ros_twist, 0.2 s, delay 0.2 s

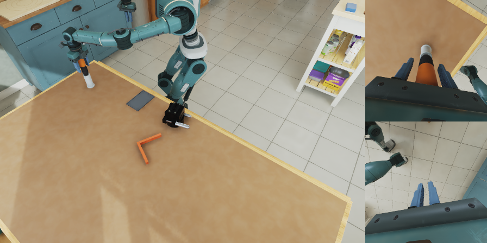R 349 -291 163, 0 0 -100, 94 -34 0, 13. L 623 204 147, 0 0 -100, -57 -82 0, 62. Base. Camera 206 1409 1019, -9 -63 -77, -99 14 0

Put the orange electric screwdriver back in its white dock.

right_twist: {linear: {x: 0.000, y: 0.000, z: 0.000}, angular: {x: 0.00, y: 0.00, z: 0.00}}
right_gripper: {position: 0.013}
left_twist: {linear: {x: 0.000, y: 0.000, z: 0.035}, angular: {x: 0.00, y: 0.00, z: 0.00}}
left_gripper: {position: 0.062}
cmd_vel: {linear: {x: 0.000, y: 0.000}, angular: {z: 0.00}}
